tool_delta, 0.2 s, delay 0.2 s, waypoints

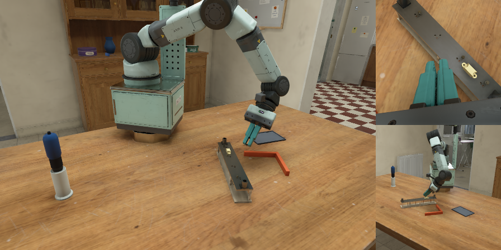R 211 365 705, -45 75 -48, -85 -20 49, 6. Camera 472, 1 40 92, 100 -2 0

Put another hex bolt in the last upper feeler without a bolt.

R544516554491519529494
